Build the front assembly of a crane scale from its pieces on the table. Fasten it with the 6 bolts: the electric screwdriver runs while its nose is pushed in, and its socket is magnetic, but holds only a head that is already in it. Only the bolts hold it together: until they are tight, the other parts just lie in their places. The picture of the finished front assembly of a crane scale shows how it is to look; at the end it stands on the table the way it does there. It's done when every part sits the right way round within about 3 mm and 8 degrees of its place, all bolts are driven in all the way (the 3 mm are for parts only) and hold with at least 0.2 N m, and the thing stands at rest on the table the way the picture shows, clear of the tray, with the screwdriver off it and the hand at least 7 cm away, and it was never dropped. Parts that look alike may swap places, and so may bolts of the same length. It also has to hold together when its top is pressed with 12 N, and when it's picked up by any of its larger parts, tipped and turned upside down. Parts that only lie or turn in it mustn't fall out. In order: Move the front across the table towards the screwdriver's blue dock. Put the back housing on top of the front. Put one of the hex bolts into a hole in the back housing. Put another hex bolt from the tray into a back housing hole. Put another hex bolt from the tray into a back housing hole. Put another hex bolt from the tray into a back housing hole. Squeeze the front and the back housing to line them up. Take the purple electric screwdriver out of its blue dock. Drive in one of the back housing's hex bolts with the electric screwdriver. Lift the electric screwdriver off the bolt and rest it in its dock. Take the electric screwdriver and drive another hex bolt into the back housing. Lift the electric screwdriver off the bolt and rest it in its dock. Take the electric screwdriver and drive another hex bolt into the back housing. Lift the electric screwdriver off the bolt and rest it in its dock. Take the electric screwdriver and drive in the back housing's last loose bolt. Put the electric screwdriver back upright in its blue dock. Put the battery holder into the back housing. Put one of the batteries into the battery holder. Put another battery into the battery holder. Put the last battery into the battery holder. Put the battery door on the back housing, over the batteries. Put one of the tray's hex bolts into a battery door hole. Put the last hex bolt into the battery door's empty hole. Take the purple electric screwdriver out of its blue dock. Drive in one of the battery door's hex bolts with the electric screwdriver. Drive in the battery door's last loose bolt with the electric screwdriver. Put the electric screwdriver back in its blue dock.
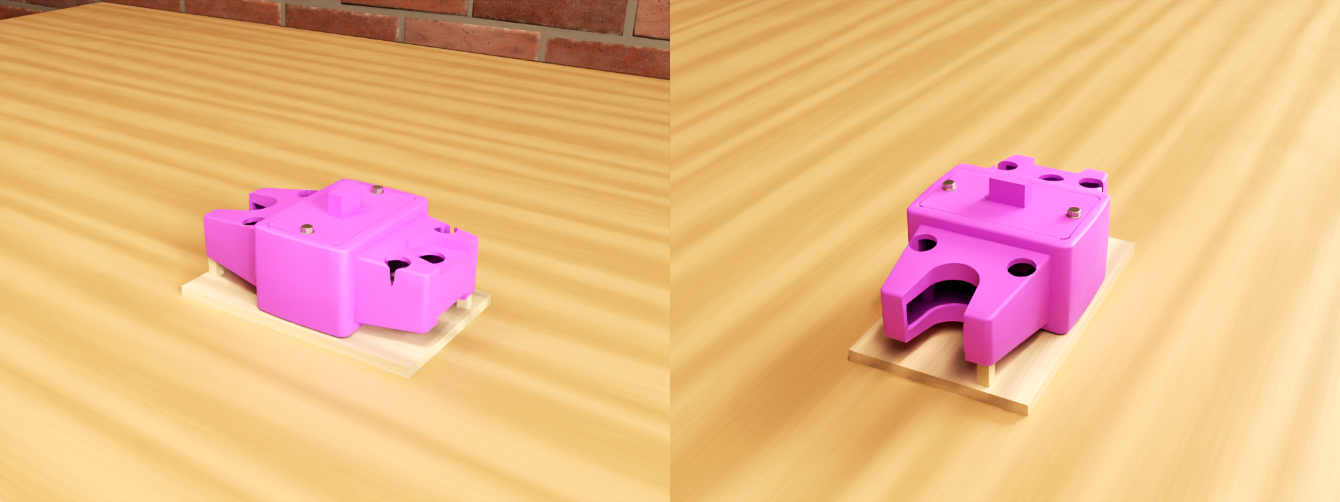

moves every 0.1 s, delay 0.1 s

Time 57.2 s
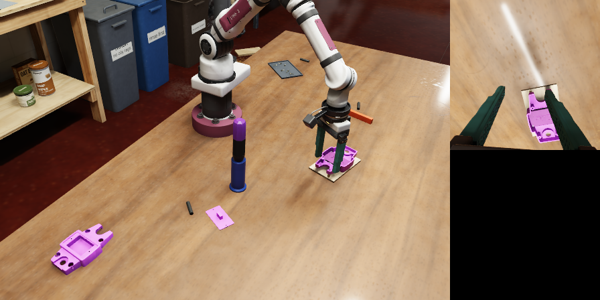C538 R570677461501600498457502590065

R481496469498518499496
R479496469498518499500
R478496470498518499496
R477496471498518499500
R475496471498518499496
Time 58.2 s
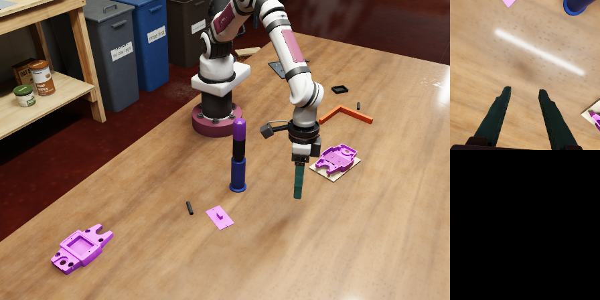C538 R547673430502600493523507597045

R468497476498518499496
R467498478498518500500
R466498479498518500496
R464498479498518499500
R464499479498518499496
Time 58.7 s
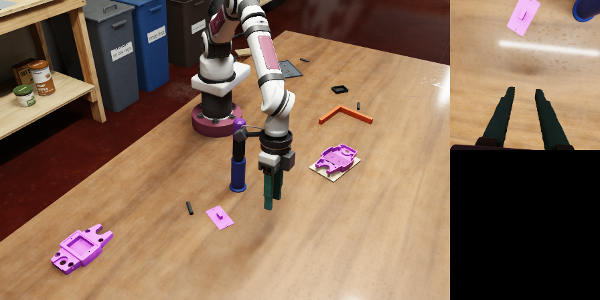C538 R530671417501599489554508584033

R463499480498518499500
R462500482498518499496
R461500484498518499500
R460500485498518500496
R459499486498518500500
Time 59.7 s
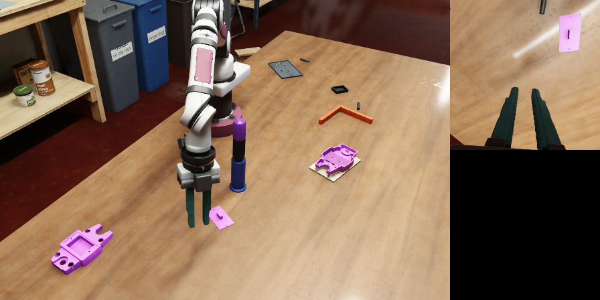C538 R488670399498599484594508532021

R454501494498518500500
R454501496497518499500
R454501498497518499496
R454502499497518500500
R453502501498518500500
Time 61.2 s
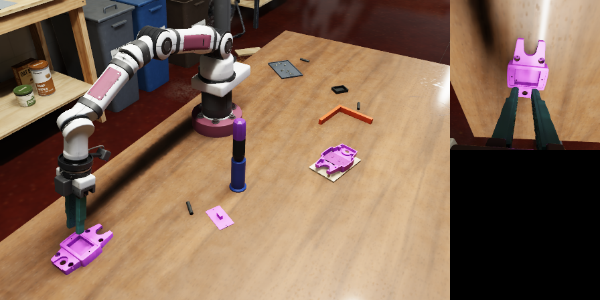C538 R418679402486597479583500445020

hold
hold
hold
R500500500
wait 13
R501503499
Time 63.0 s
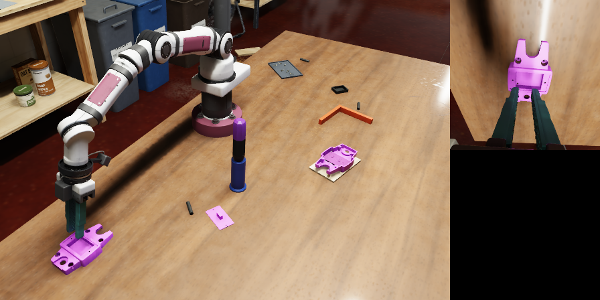C538 R417682402485597479583501444020

R501507498
R501512497
R502516496
R502516497499499500500
R501513498
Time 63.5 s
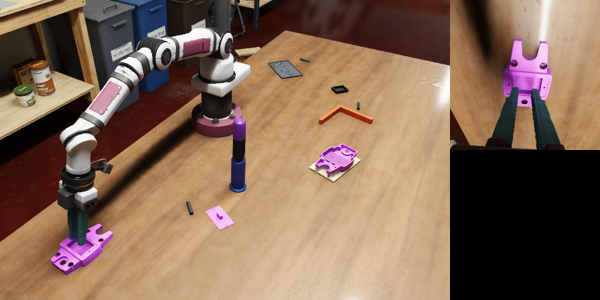C538 R418688400485597479583501445020

R500510499
R500508500
R500506500500500500524
hold
hold
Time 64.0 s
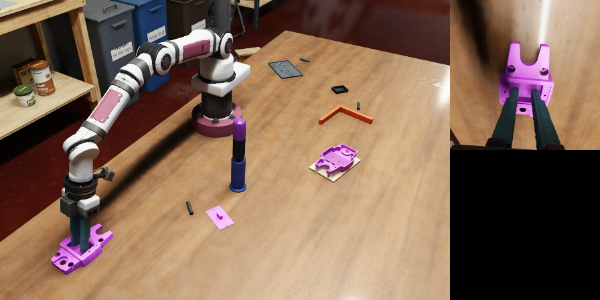C538 R418692400486597479584500445021

R499500500
hold
hold
R500500500
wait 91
R501494500
R502487499
R512480497501495500500
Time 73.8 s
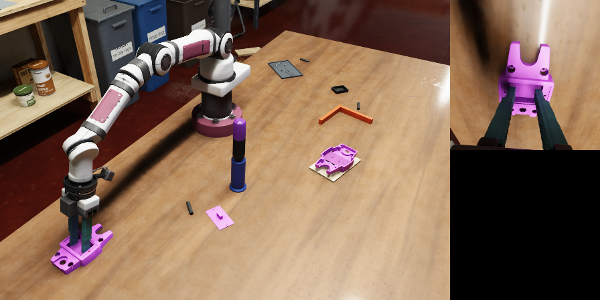C538 R418691400485597478584500445031

R525478494501490500500
R538482492501486500500
R546488492502483500500
R549492493502482500500
R549494494502481499500
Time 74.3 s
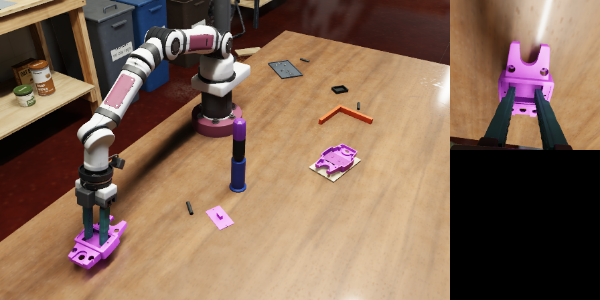C538 R433682397489597478592502462031

R549494496502481499500
R549493497502481499500
R548493499502481499500
R548494501502481499500
R548494503502481500500
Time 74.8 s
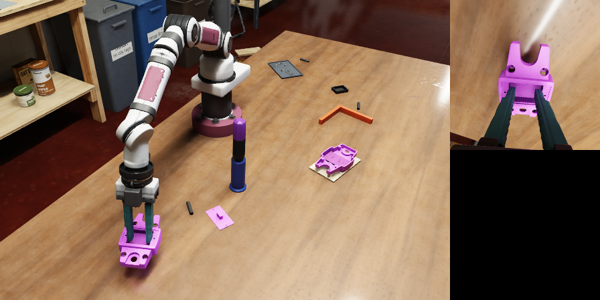C538 R459679395497598478600502496031

R547495504501481500500
R547495505501481499500
R546495506502481499500
R545495508502481499500
R544495509501481499500
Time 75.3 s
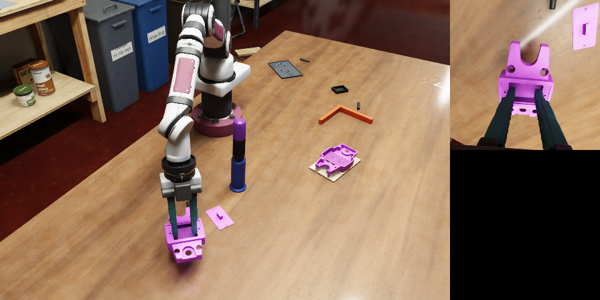C538 R485676398504598481595502530031

R543496511501481499500
R542496512501481499500
R541497514501481499500
R541497515501481499500
R540496517501481499500
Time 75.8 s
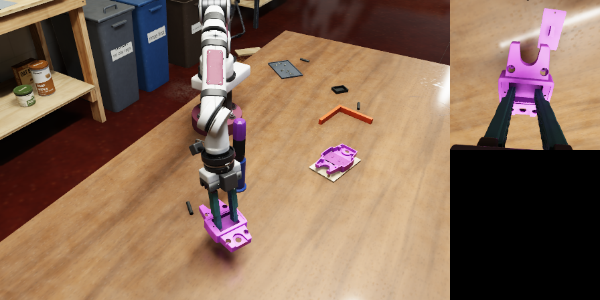C538 R507674405510598485579501561031

R539496519501481499500
R538497520501481499500
R537497521501481499500
R536497521501481499500
R535498522501481499500
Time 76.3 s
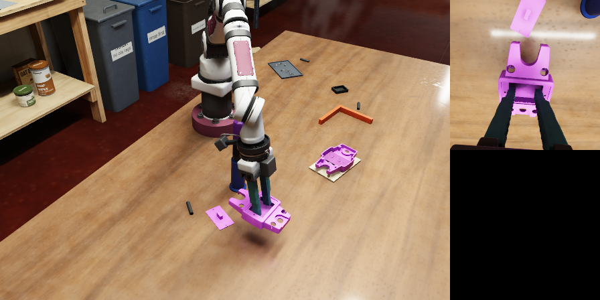C538 R528672415515598490554500584031

R534498524500481499500
R532498525500481499500
R531499525501481499500
R530499526501482499500
R529499527501482498500
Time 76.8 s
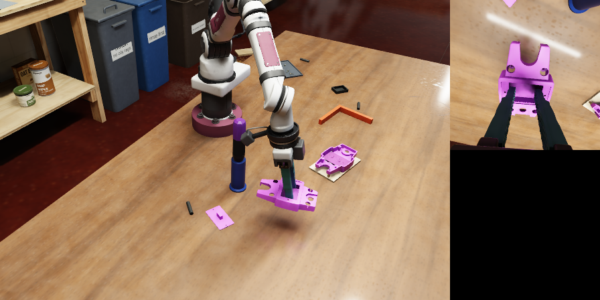C538 R547671430518598497518499598031

R528500528501481498500
R526500528501481499500
R524500529501481499500
R523500530501481498500
R522500531501482498500
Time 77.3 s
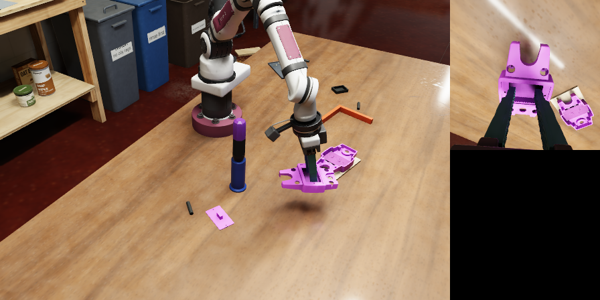C538 R559671444520598504487499599031

R520500532501482498500
R519501532501481498500
R518501531501481498500
R516501531501481498500
R515502532501482498500
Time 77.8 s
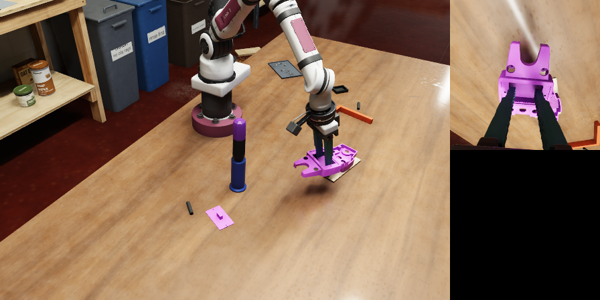C538 R569671461520597512454499589031

R515503532501482498500
R516509531501485498500
R517517528501489499500
R515518521501494499500
R510514513
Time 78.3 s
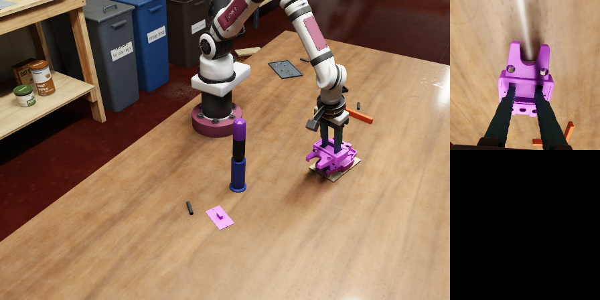C538 R577675477518597518430500572031

R505508506500499500500
R502504502
hold
hold
hold
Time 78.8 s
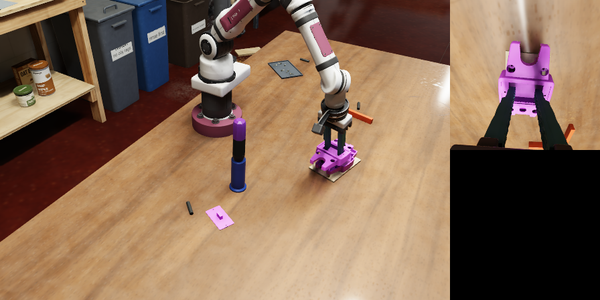C538 R580679481518597519428500570031

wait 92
R501500501
R505501504
R509502508
R512503511
R512505512500501499500
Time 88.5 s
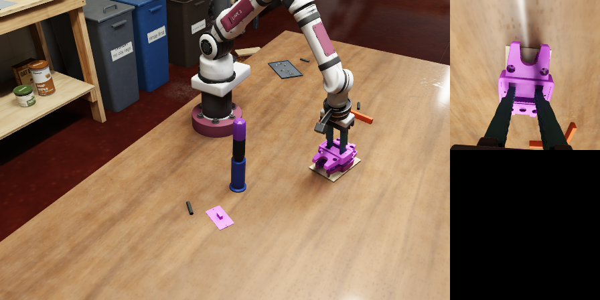C538 R582680483518597519428500570031

R509507509
R505508505
R502507501
R501505500
hold
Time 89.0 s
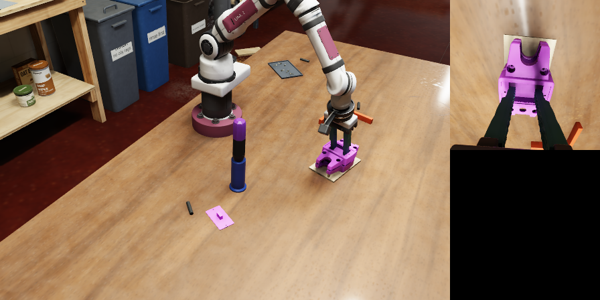C538 R586684486518597518429500570031

hold
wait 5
R499500500500499501500
hold
R500501500
hold
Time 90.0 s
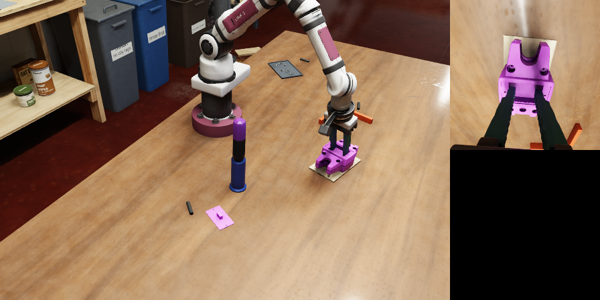C538 R586684486518597519428500570031

R500501500
R500501500
hold
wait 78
R500500500500500500490
hold
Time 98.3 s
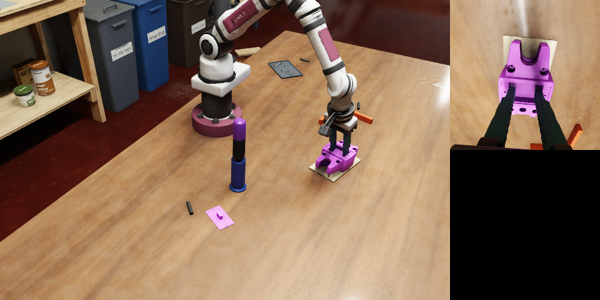C538 R586685486518597519428500570031

hold
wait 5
R500500500500500500504
hold
hold
R500500500500500500497
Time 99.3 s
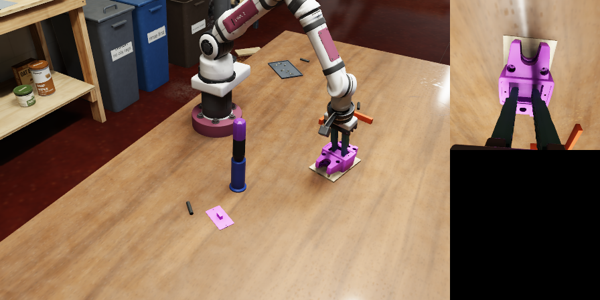C538 R586685486518597519428500570025

hold
hold
hold
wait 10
R500498500
R500492500
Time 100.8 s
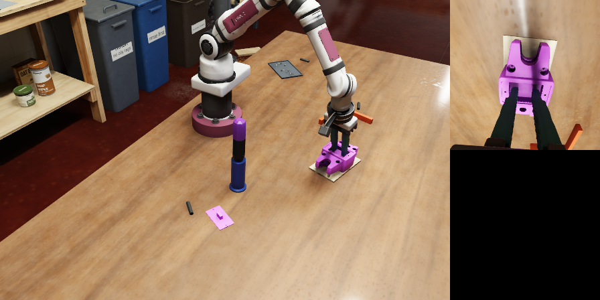C538 R586685486518597519428500570022

R502485502
R507479510500499501500
R514477520500497502500
R521483532500496503500
R525491541500495503500
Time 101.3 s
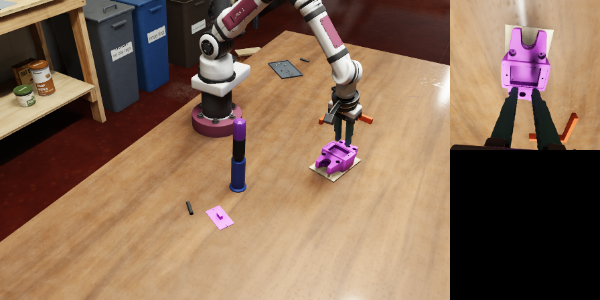C538 R589676490516597518427499569022

R525494545500495503500
R523495547500495503500
R522496549500495502500
R520498551500495502500
R517498552500495502500
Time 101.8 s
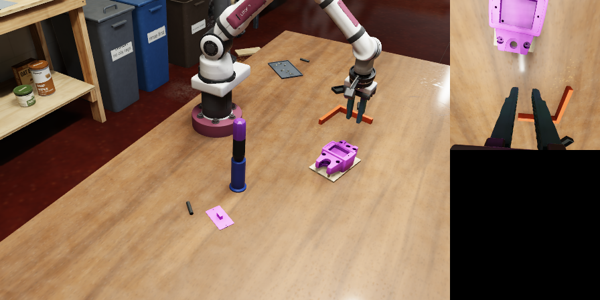C538 R601672513508598518422496562022

R513498552500496502500
R511498552499496502500
R509499553499495502500
R506500553499495502500
R503501552499496502500
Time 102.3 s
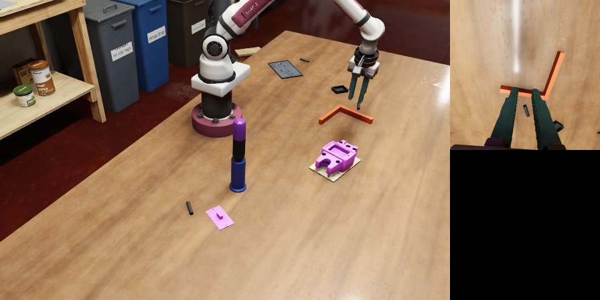C538 R609671543502599515417494555022

R500501553499496501500
R498501554499495501500
R495501554499495501500
R493502554499496501500
R490503553499496501500
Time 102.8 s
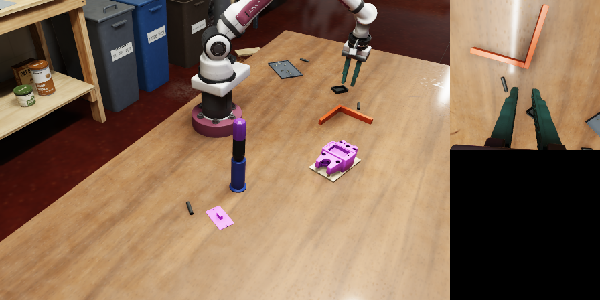C538 R608672571498599510413494548022

R487504553499496501500
R484504552499495501500
R481504551499495500500
R480505550499496500500
R478505549499496500500
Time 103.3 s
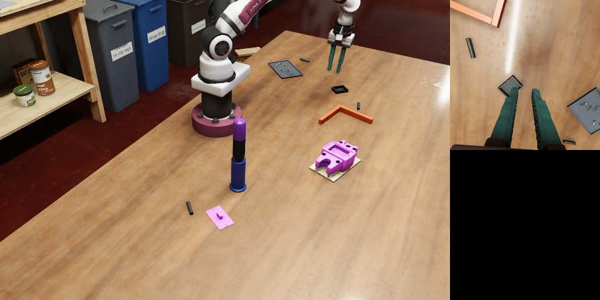C538 R600674599497600506409495541022

R476505548499496500500
R474506546499496500500
R472507544499496500500
R469507543499496500500
R467507542499496500500
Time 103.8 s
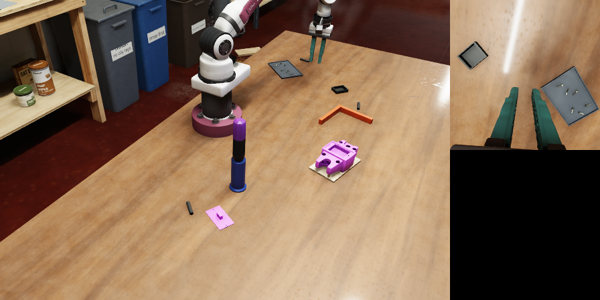C538 R588676621497600502407497536022

R465507541499496499500
R463508539499496499500
R464510537499496500500
R471518528500497500500
R479524519500498500500
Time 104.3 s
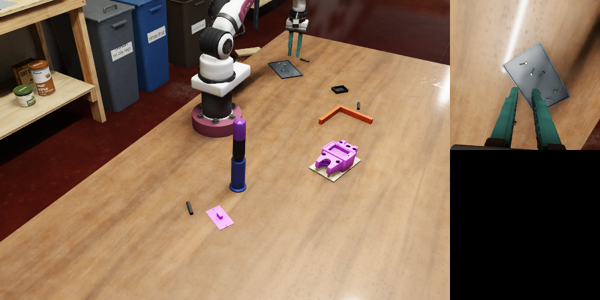C538 R570680642499600498404499529022

R488523510
R495518504501499500500
hold
R500503500
hold
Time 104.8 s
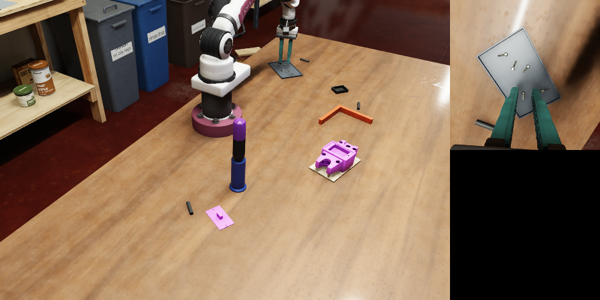C538 R564690647499600498404500527022

hold
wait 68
R500500500500500500491
R501503500500499500500
R502507501
R502509501500499500500
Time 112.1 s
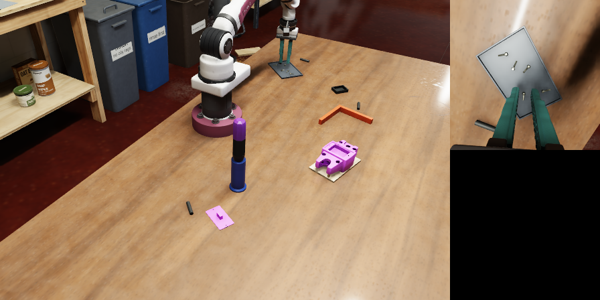C538 R565691647499600499403500526013

R502509500500499500500
R501507500500499500500
R500506500
R499506500
R500505500
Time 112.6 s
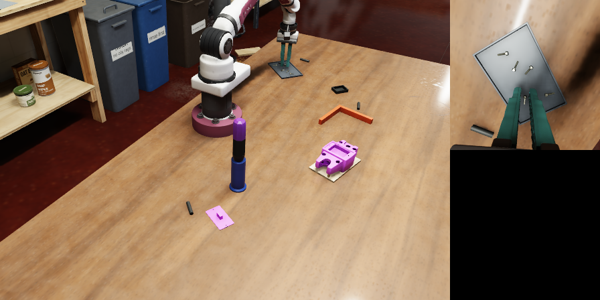C538 R565695647499600498403500525013

hold
hold
R500501500
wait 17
R500501500500500500487
hold
hold
hold
